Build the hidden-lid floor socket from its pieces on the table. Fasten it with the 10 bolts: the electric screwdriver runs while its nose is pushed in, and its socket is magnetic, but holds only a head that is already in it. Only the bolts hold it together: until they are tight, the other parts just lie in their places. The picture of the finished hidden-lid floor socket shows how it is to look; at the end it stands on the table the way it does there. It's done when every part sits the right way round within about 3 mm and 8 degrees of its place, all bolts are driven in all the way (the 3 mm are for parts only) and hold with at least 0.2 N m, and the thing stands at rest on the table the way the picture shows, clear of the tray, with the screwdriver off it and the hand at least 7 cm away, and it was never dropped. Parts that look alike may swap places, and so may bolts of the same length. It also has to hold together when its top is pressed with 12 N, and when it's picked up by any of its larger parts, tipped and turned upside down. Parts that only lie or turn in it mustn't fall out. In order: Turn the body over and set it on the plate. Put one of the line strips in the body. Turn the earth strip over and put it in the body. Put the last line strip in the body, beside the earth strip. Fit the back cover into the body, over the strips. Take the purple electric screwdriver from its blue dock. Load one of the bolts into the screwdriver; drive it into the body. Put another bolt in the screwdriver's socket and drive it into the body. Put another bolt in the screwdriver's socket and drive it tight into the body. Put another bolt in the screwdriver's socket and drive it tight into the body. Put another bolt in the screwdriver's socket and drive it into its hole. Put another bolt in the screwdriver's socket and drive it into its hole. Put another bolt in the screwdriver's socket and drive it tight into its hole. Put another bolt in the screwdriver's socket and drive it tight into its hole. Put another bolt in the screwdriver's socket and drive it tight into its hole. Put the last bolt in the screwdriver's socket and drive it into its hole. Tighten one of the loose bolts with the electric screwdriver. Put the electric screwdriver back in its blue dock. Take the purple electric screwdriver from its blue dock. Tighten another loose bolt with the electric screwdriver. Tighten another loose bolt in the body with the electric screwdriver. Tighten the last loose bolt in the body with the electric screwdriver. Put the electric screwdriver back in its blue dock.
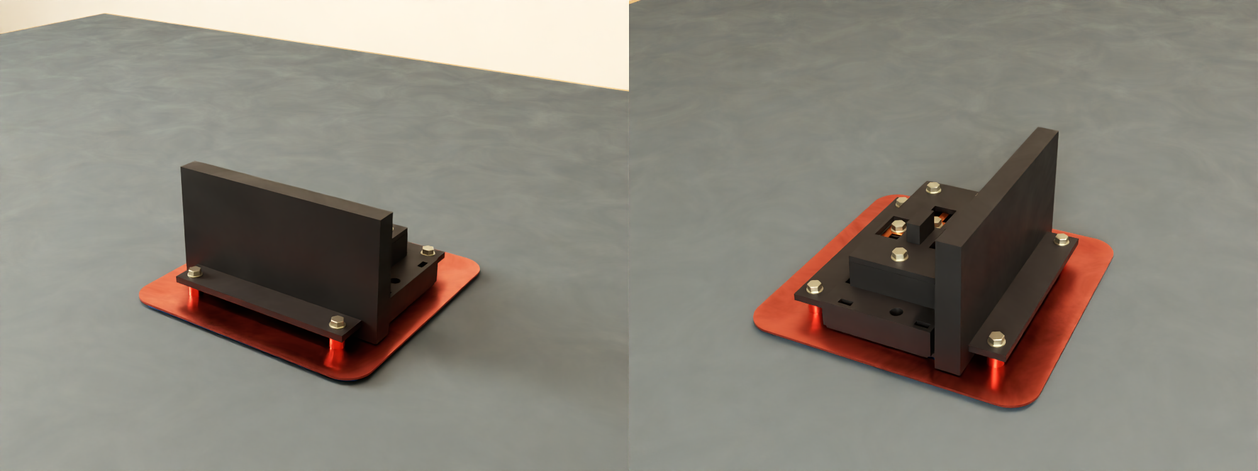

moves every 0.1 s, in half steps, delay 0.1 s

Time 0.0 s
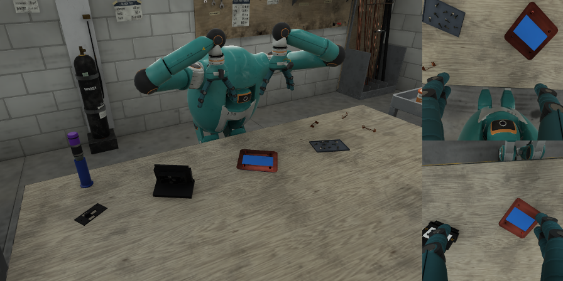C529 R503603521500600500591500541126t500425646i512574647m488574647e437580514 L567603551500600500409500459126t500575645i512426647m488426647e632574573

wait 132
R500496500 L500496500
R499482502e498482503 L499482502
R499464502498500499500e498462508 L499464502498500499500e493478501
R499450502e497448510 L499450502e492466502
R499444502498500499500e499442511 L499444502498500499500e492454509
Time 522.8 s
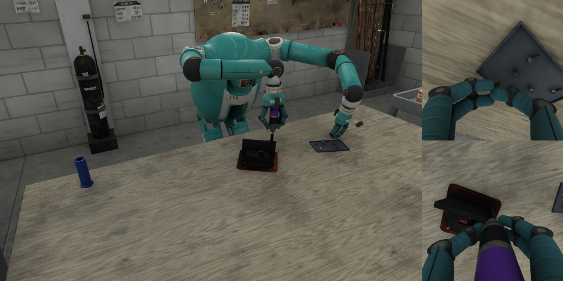C529 R559632521504600501598495521021t500479645i512516645m488520645e482572522 L638660547492597524426511434000t500505629i512494630m488496630e649586605

hold
hold
hold
hold
L500500500
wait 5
R500494500 L497494501499500502500
R502484501 L496486500497502505500
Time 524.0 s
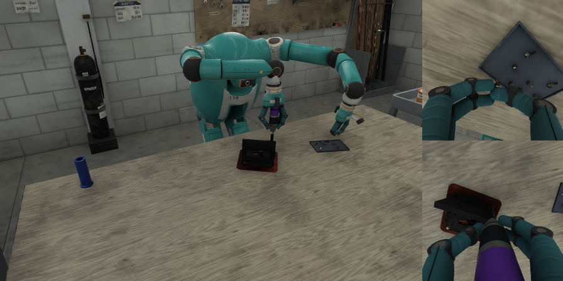C529 R559632521504600501598496521021t500479645i512516645m488520645e482572522 L638657547492597525426511434000t500505629i512494630m488496630e649585605

R504466509 L486478501492508514500
R505448519 L475474504488512525500
R511434534 L458474506481518538500
R516426546 L441478506474524545500
R518426554e524456511 L435482509467528550500
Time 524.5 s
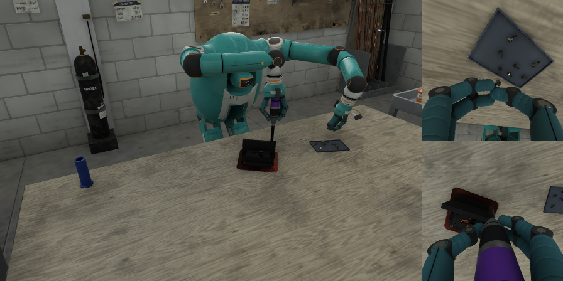C529 R561622525505600501598495521022t500479645i512517645m488520645e483567523 L632651547476596516420490441000t500505629i512494630m488496630e653584611

R519430556 L433482508463528550500
R516436553 L433482508460524551500
R514446549 L431486509456524549500
R509460537 L432486507453520547500
R504472525 L432484507449518545500e507544548
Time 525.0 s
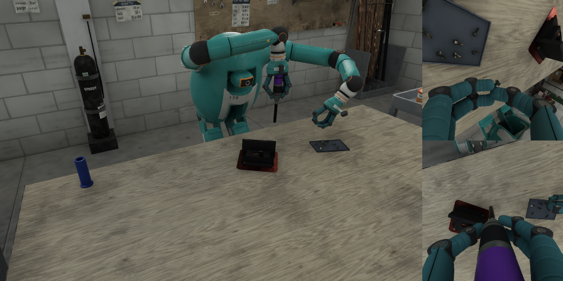C529 R565604539505600501598495521021t500480645i512517645m488520645e490557526 L612646548437577495426438475000t500505629i512494630m488496630e658591625

R501486514 L431486505446514543500
R501494507 L429490504444512542500
R501500503 L426492504443508539500
L426488504440504537500
L427486503442500534500
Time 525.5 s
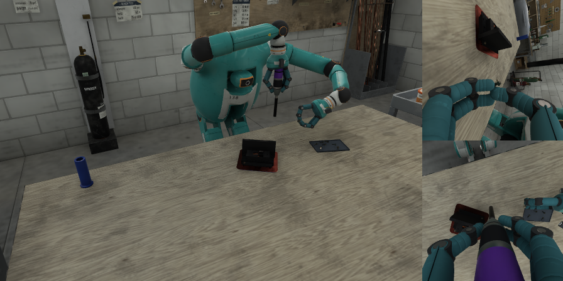C529 R566600543505600502598495521021t500480645i512517645m488520645e491555527 L590641549410535472458414528000t500505629i512494630m488496630e656613639

L428488498446496531500
L431488491454496525500
L438490488466496520500e456568496
Re499494502 L450494488480496512500
L463500488491498504500
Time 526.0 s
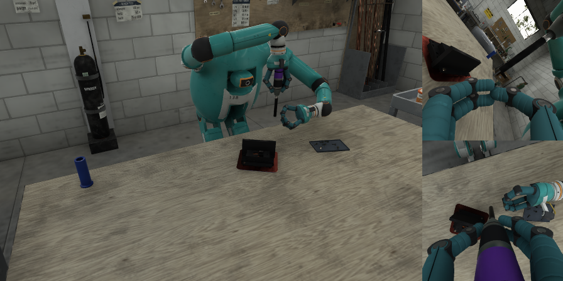C529 R566600543505600502598495521021t500480645i512517645m488520645e491555526 L573637547407500463475425561000t500505629i512494630m488496630e646632641

L479500493
L490506497
hold
L500500500i500502499
hold
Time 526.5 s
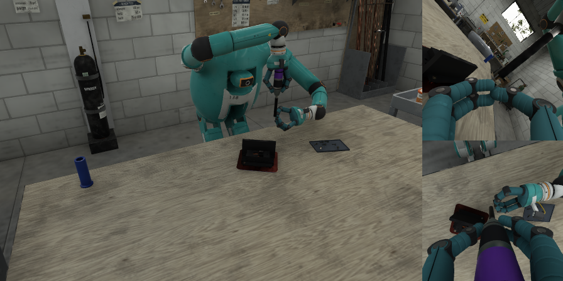C529 R566600543504600502598495521021t500480645i512517645m488520645e491554527 L568637545408497462476427564000t500505629i512494630m488496630e643635639

hold
hold
hold
hold
hold
hold
hold
hold
hold
hold
hold
hold
hold
hold
hold
hold
hold
hold
hold
hold
hold
hold
hold
hold
Rm500475488
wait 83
Lt500499500
hold
Li500503498
Lt500498499
hold
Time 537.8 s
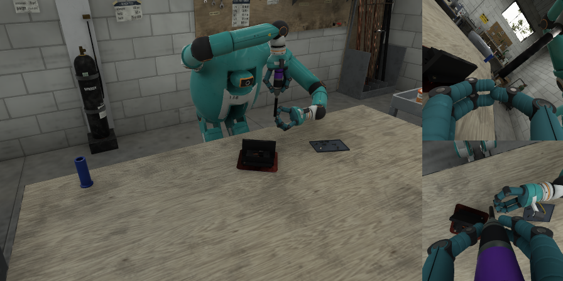C529 R566600543504600502598495521021t500480645i512517645m488520645e491554527 L568637545408497462476427564000t500505629i512494630m488496630e643634639

hold
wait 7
L498500499
L494500499
L491500500
L490500497
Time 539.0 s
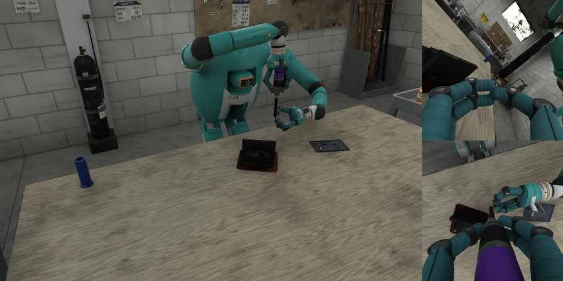C529 R566600543504600502598495521021t500480645i512517645m488520645e491554527 L567637545408497462476427564000t500505629i512494630m488496630e643635639

L490500494
L491500495
L493498496
L497494498
L498494499
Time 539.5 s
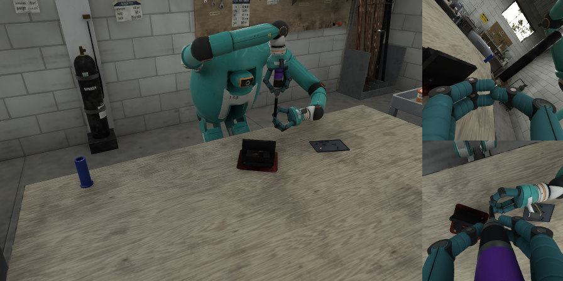C529 R566600543504600502598495521021t500480645i512517645m488520645e491554527 L565637544408497462476427564000t500505629i512494630m488496630e642635637

L500494500
L500496500
hold
Li500502499
L497498501
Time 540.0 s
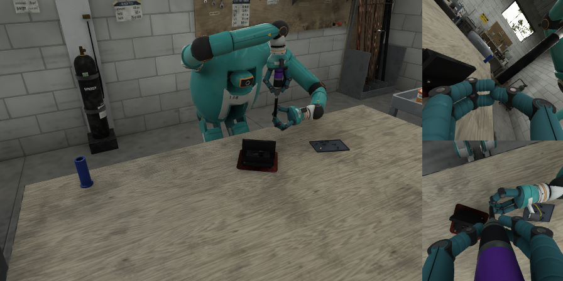C529 R566600543505600502598495521021t500480645i512517645m488520645e491554527 L565636544408497462476427564000t500505629i512494630m488496630e642635637

L496498502
L497498505
L502498505
hold
L503500499
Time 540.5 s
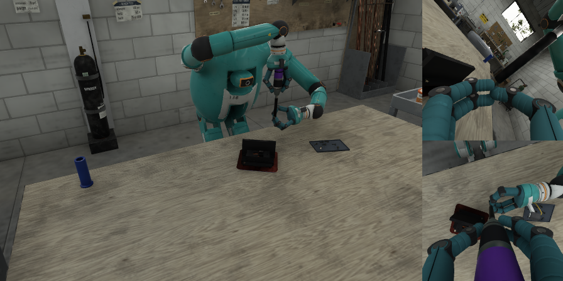C529 R566600543504600502598495521021t500480645i512517645m488520645e491554527 L564635545408497462476427564000t500505629i512494630m488496630e642635637

L500500496
R500498500500492500500 L498500496
R498498499500474500500 L497500498
R498500499500456500500
R498500499500450500500
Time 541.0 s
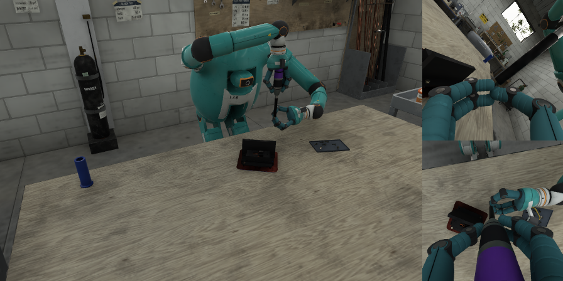C529 R565600543504600502594495534021t500480645i512517645m488520645e491555527 L564636544408497462476427564000t500505629i512494630m488496630e642635637

R497500501500450500500 L500498500
R499498502500450500500
R499500502500450500500
R500498500500450500500e503502499
R498498499500452500500
